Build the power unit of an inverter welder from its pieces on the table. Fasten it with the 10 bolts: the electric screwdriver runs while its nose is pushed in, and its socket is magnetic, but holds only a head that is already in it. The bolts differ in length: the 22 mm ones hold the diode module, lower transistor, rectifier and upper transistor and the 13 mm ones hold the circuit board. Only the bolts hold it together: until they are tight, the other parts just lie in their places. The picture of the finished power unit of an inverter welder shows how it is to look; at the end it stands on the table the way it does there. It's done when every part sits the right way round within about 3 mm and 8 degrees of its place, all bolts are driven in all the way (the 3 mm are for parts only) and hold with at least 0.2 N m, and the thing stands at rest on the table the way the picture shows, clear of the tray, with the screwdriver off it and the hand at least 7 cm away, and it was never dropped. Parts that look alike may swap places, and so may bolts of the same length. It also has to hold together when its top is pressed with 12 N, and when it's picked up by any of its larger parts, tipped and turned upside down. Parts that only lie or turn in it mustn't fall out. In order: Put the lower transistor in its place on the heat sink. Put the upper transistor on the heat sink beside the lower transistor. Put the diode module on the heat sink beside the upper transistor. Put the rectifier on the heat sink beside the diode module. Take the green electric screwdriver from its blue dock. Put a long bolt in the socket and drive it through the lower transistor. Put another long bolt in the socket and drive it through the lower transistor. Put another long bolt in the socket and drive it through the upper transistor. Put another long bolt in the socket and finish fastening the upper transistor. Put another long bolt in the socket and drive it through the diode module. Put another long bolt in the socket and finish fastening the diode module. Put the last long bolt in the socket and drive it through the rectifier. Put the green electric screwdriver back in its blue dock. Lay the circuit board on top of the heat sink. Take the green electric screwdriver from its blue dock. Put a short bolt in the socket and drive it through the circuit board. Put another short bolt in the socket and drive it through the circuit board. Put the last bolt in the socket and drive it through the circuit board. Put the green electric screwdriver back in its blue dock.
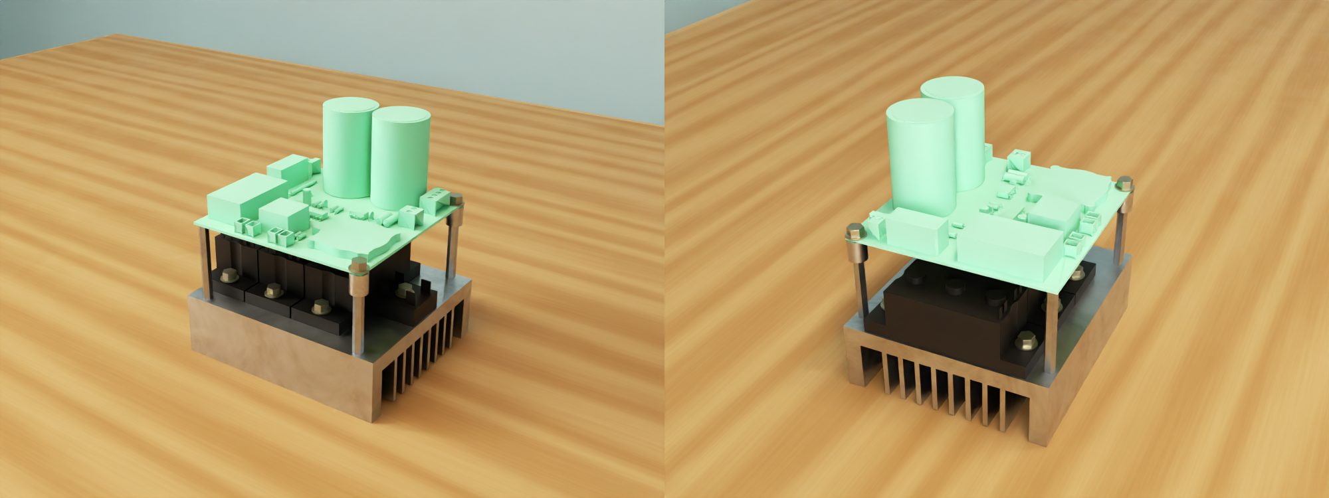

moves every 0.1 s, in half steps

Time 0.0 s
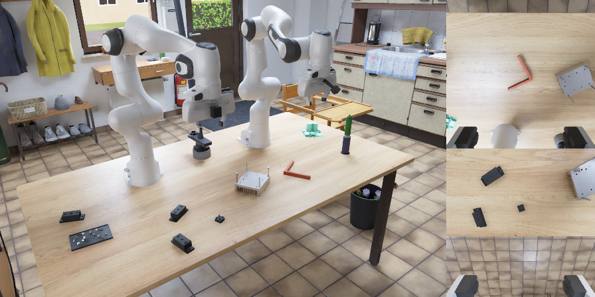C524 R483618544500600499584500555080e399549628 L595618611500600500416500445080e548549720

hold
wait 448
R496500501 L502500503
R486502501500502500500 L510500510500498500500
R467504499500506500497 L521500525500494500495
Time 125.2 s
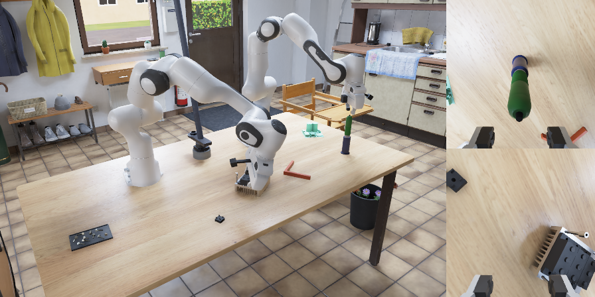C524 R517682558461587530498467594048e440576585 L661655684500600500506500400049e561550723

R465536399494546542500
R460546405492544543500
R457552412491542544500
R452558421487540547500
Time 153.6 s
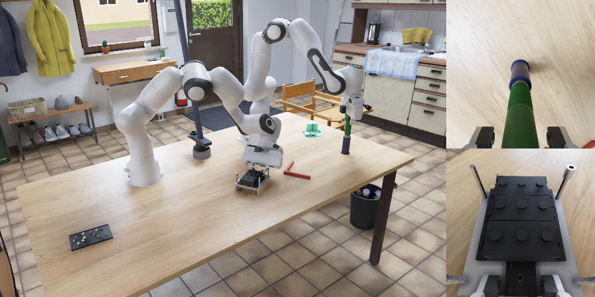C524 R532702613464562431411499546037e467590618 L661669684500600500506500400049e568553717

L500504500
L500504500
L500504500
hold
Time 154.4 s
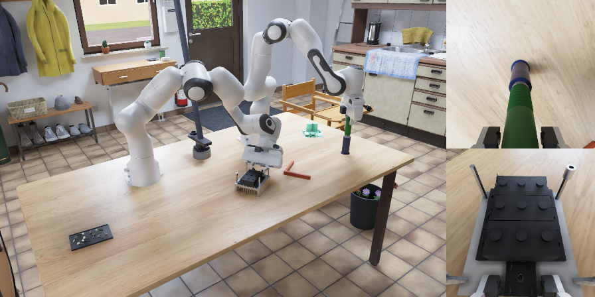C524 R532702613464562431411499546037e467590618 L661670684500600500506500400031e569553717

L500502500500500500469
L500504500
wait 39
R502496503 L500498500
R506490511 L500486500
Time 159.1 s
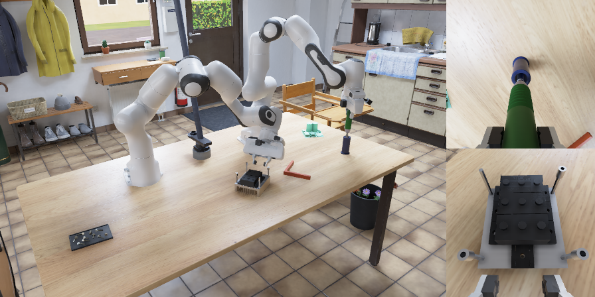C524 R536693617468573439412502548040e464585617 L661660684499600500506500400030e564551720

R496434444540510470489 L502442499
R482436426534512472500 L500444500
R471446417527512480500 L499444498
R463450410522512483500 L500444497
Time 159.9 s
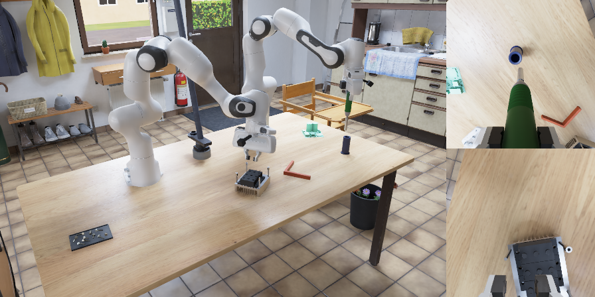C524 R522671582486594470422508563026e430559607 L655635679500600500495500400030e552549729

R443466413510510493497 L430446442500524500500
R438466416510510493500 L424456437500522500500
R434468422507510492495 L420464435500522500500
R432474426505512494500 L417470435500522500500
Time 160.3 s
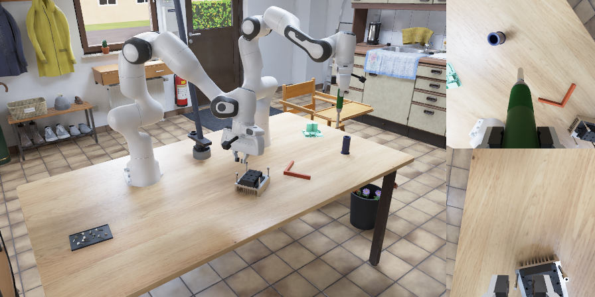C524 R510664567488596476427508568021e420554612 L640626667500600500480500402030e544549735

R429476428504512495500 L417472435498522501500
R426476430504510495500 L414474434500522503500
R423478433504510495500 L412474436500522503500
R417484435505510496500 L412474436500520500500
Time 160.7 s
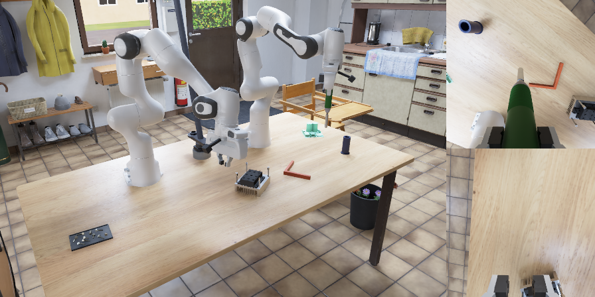C524 R494659551491598480433509574021e412551618 L621621653500600500464500407030e539550738

R412490438505510496496 L414476434500520500500
R407494442502512496500 L414478432498522501500
R403498447502512496495 L416482430498522501500
R405500449503510498500 L414484432500520500500
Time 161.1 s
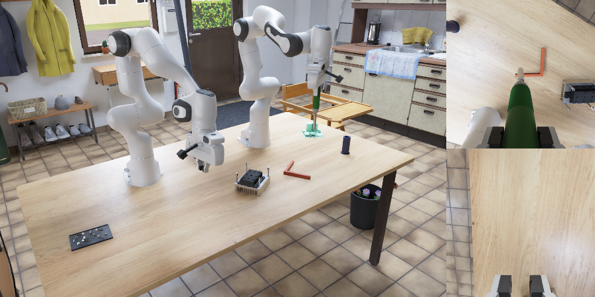C524 R472658537493598484440509579016e407550622 L600616636500600500448500415030e538550739

R403502450503510498500 L413484433500520500500
R401504454500512497500 L415484436498520501500
R399506461500512497497 L417486435500520503500
R398508466502512499507 L418490434501520502500
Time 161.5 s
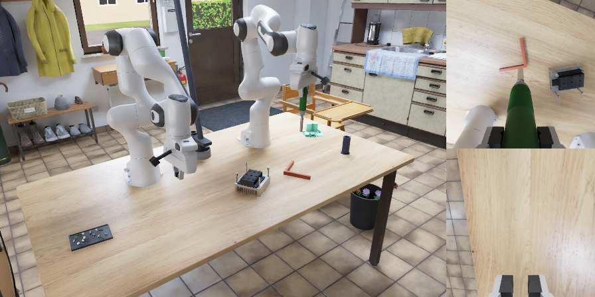C524 R453659528494599486446509584013e403549623 L584613624499600500437500422030e539550735

R399514471503512498500 L416492433500520500500
R398518476503512498500 L414492434498522501500
R397522482502512499497 L414494434498522501500
R399526485502510499507 L414496434500520500500
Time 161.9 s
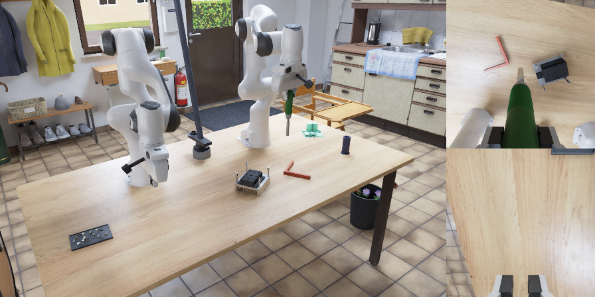C524 R428663522495599488454508588013e400549622 L563612608500600500424500434030e541549727

R399534488502510499500 L413496433500520500500
R400536492502512499500 L414494432498522501500
R400540497503512498500 L416494430498522501500
R402542498503512498500 L414498432498520501500
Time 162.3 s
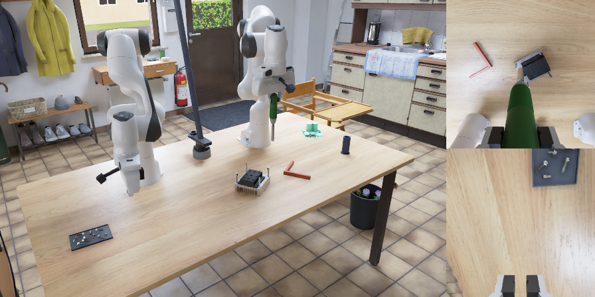C524 R406671521496599491461507592010e397550618 L545611593500600500415500447030e544550714

R406548505503512498500 L413502433498520501500
R410550509502514499503 L414504432498522501500
R412554513503514498500 L416506433500524500500
R414562514506512498496 L416510433500524500500
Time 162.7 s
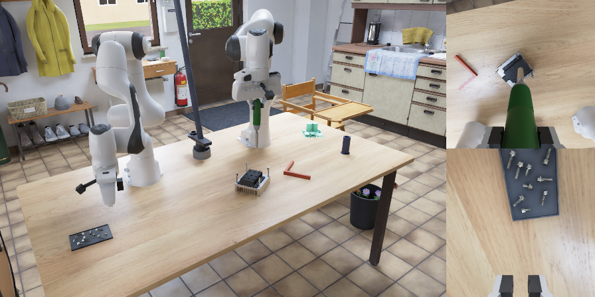C524 R386682523498600493471506595013e395551609 L526612578500600501407500463030e546554698

R420568517506512498500 L417512435498524501500
R431572518506512498500 L421516437498524501500
R450572517506512498500e482528431 L432522446498524501500
R472570509504508499500 L447536459500522500500
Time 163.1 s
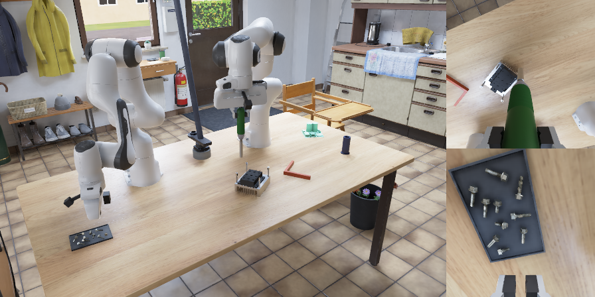C524 R373698526499600499479501598009e392556595 L510617565500600500402500480030e545562682

R490556503502504499500 L468538474498516501500
R497538502 L486530488498508501500
R497520500500502500500 L499516498
L503506500
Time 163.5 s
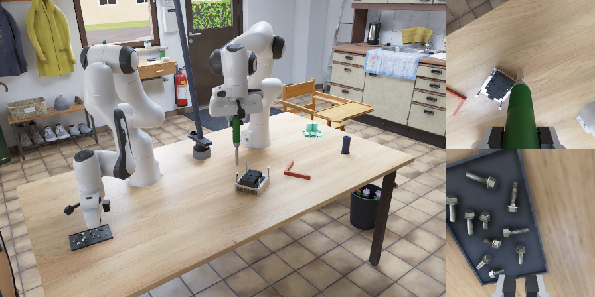C524 R372705526500600499480501598009e389560586 L507623563500600500401500486030e544565677

hold
L500498500
hold
L500498500
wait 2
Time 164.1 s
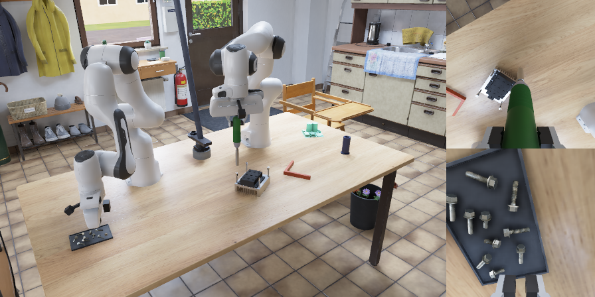C524 R372705526500600499480501598009e390560586 L507623563499600500401499485030e544565677

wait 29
R500504500
R501514502500498500500
R501522502
R501524502
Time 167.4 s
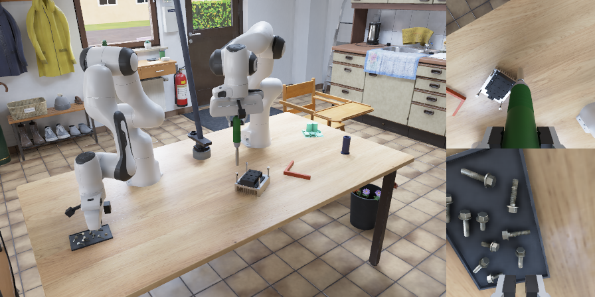C524 R372708527500600499479501598009e389562584 L507623563499600500401499485030e544565677

R500522500
R500518500
R499512498
R500508500
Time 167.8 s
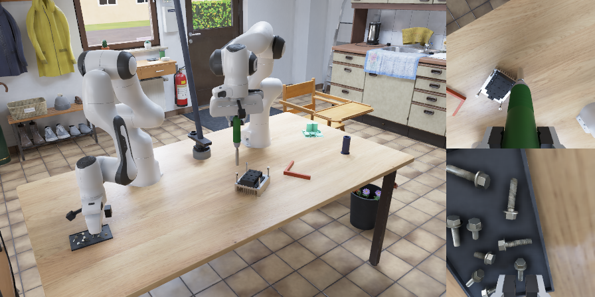C524 R372712527500600499479501598009e388564580 L507623563499600500401499485030e544565677

R500508500
R500506500
R500504500
R500504500
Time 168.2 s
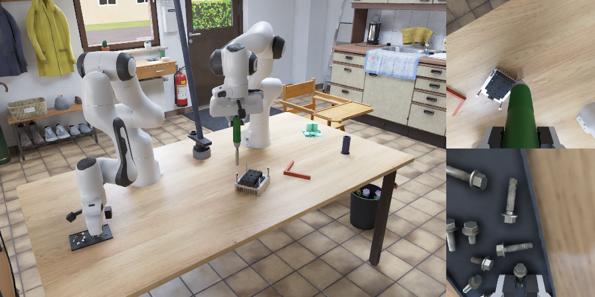C524 R372713527500600499479501598009e388565579 L507623563499600500401499485030e544565677

hold
hold
R500500500500500500497
hold
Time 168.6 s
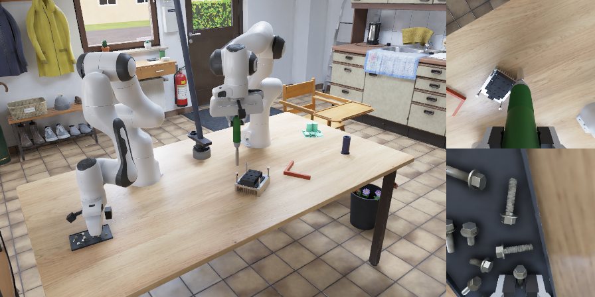C524 R372713527500600499479501598009e388566579 L507623563499600500401499485030e544565677

hold
hold
R500500500500500500497
hold
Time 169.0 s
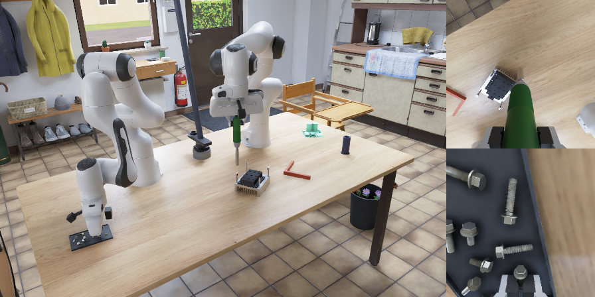C524 R372713527500600499479501598004e388566579 L507623563499600500401499485030e544565677

hold
R500500500500500500505
hold
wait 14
R500492500 L500502500
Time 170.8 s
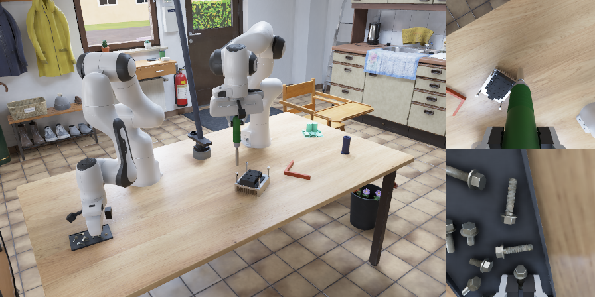C524 R372713527500600499479501598004e388566579 L507623563499600500401499485030e544565677

R501482502 L500508500
R503466500500504497500 L500516500
R503452498502510496500 L500524500
R515438496507528490500 L500524500
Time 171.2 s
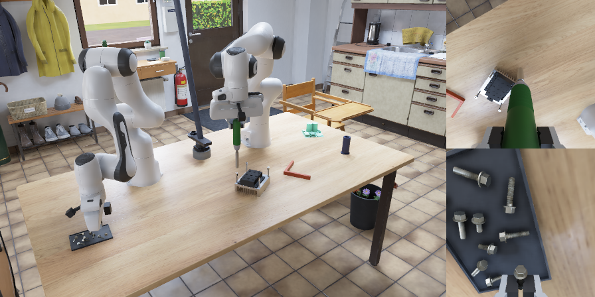C524 R373707527501600499483501599004e389561585 L507626563499600500401499485030e544566677

R535426494515548479500 L500518500
R557426490520562473500 L498508501
R572436489526568471500
R587450493531570472500
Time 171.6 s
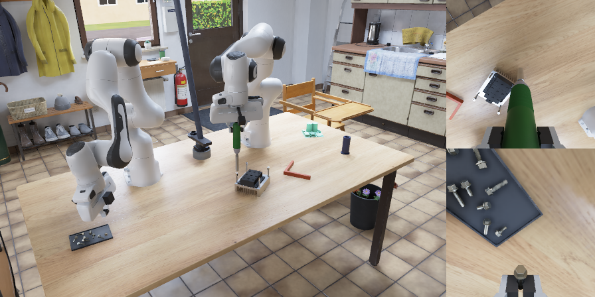C524 R381694525517598507519490598004e392555596 L507629563499600500401499485030e544566677

R598456495535570474500
R607464500542568476500
R610472508545566477500
R612478514547562480500
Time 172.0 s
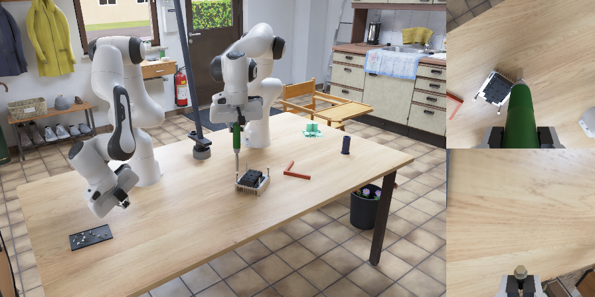C524 R406684525543588519564455562004e394554598 L507629563499600500401499485030e544566677

R610480518549558481500
R611484522551554485500
R610490528554550485500
R611494535554546485500
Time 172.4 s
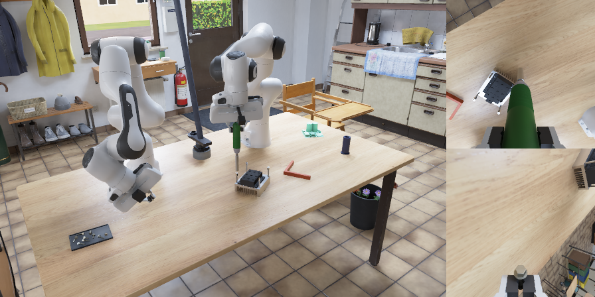C524 R426681529560575526574435517004e398555597 L507629563499600500401499485030e544566677

R609496539553542488500
R607496540554538490500
R604494540556534491500
R600494541557532493500
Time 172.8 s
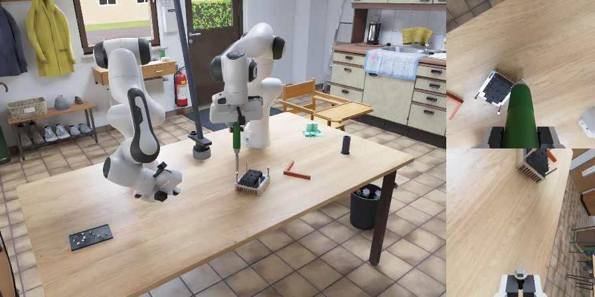C524 R449680537575558533566433467004e401556594 L507629563499600500401499485030e544566677

R599496543557528493500
R599500546556524491500
R600500548554522492500
R600502548554518495500
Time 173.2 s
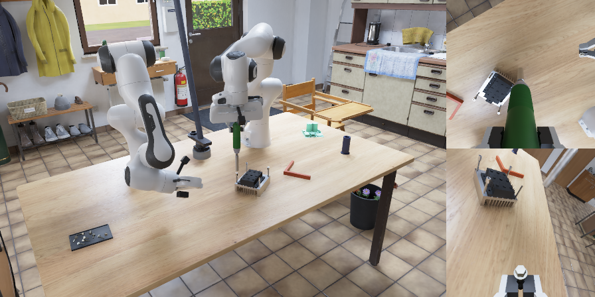C524 R474679548585537537551456426004e406559589 L507629563499600500401499485030e544566677

R599502546552516496500
R598502545549512496500
R598500545545510497500
R587502540538508497500
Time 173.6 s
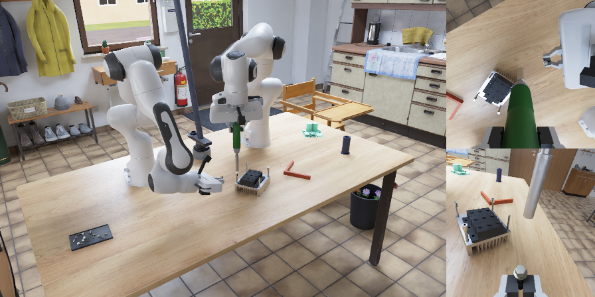C524 R495679558589521539543485411004e413564584 L507629563499600500401499485030e544566677

R573502531529506499500
R553502521519504499500
R537502513512502499500
R519502506
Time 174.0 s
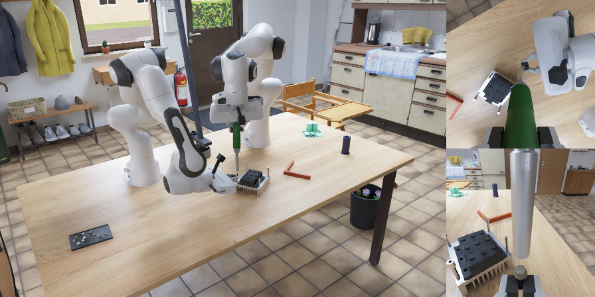C524 R506679563591514539540498408004e417567580 L507629563499600500401499485030e544566677

hold
hold
hold
R500500500
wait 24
R500496500
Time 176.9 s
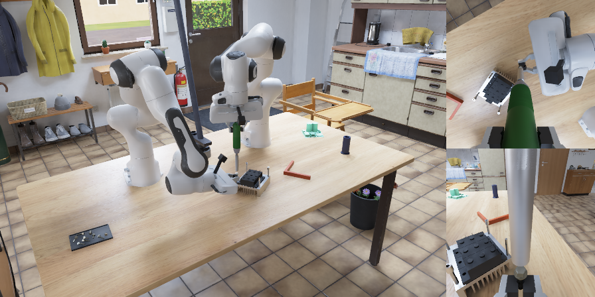C524 R508680563591514539540500408004e418567580 L507629563499600500401499485030e544566677

R500488500
R500482500
R500482500
R500488500
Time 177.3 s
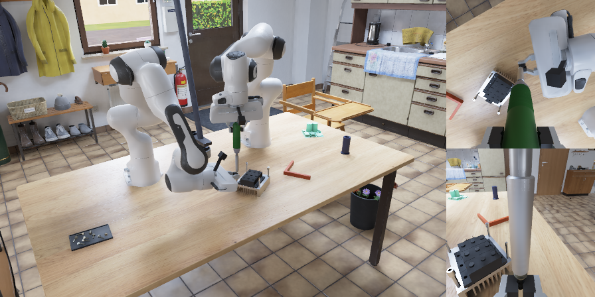C524 R508677563591514539540500408004e417565583 L507629563499600500401499485030e544566677

R499490498
R497488500
R500486500
R500488500
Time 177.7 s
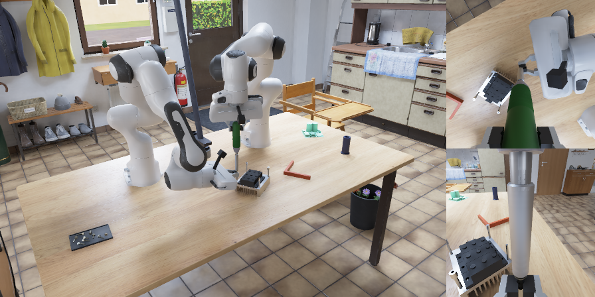C524 R508674563591513539540500408004e416564584 L507628563499600500401499485030e544566677

hold
R499496498
hold
hold
R502496499
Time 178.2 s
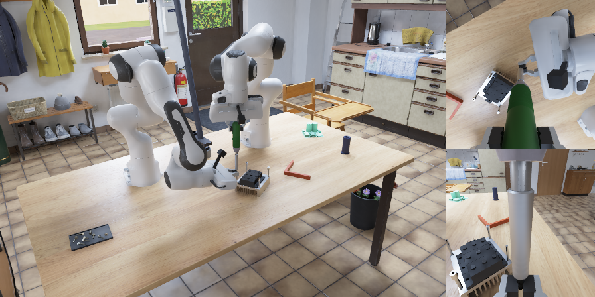C524 R507674563591514539540500408004e416564585 L507628563499600500401499485030e544566677

R503496500
R500496503
hold
hold
R500498500
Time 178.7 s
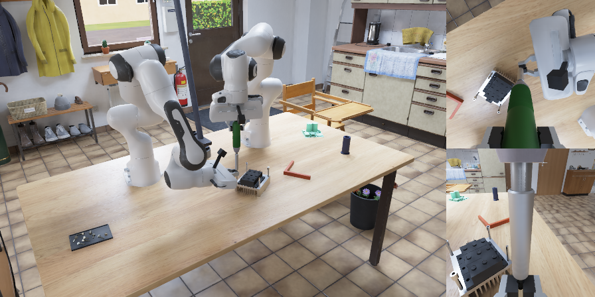C524 R507674563591514539540500408004e416564585 L507628563499600500401499485030e544566677

R500502500
R500504500
R500504500
R500502500
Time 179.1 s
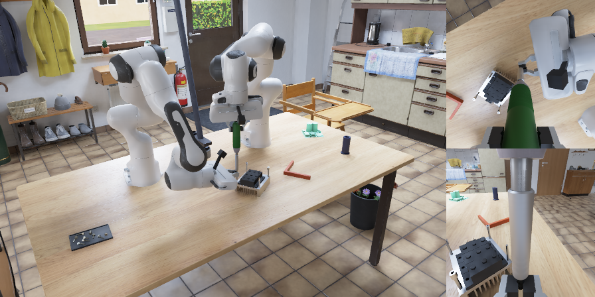C524 R508675563591514539540500408004e416564584 L507628563499600500401499485030e544566677

hold
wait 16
R499500498
R499502498
R500506500
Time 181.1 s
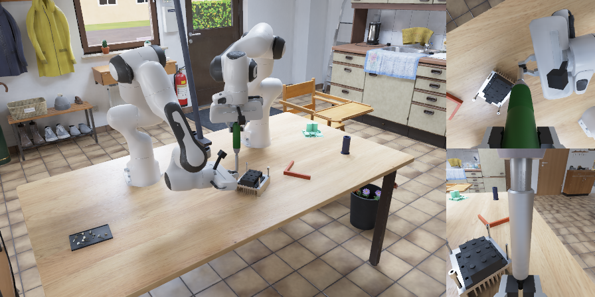C524 R508675563591514539540500408004e416565584 L507629563499600500401499485030e544566677

R500510500
R497514500
R497518500
R499518498
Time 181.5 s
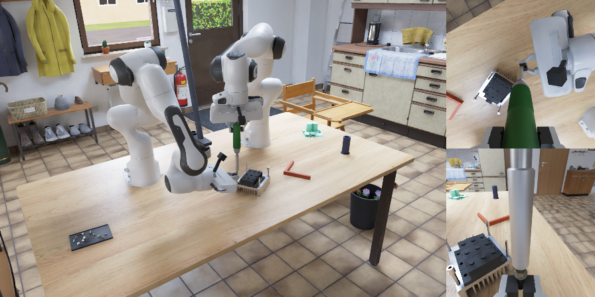C524 R507678563591513539540500408004e417566582 L507629563499600500401499485030e544566677

R500512500
R500506503
R501502502
hold
